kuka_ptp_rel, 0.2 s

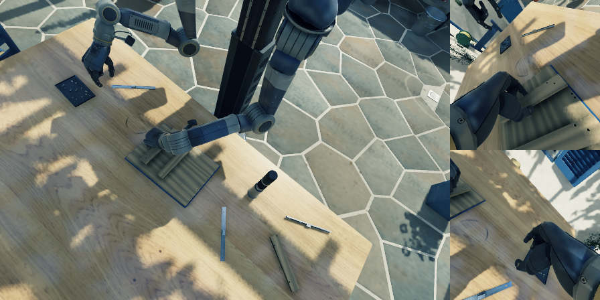R joints 23 1 10 114 24 -86 -38, 400 -310 154, 0 0 -100, 98 17 0, 29, tips 15 17 124, 15 77 126, 6 44 74, -10 40 66, -21 39 60. L joints 12 18 -39 73 47 -71 -69, 418 -14 34, 1 -3 -100, -4 100 -3, 14, tips 15 -26 124, 15 -65 125, 6 -45 63, -10 -43 56, -22 -42 51. Torso joints 659. Base. Camera 664 346 907, -42 -15 -89, -63 76 17

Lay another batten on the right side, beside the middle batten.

R: GRIP(28.5)
L: PTP_REL {A1 0.06, A2 -0.45, A3 0.16, A4 -0.46, A5 0.24, A6 0.99, A7 -0.53}
L: GRIP(0.6)
